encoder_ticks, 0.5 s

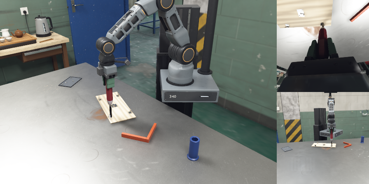R joints 59 21 106 1 53 -2, 286 -372 966, 1 1 -100, 84 55 1, 28. Torso joints 480. Base. Camera 1337 -185 1477, -88 -4 -47, -3 100 -2
2719,2281,3254,2057,2656,2020,28,480,0,0,2048

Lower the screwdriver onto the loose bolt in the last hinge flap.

2714,2286,3245,2050,2667,2029,0,480,0,0,2048
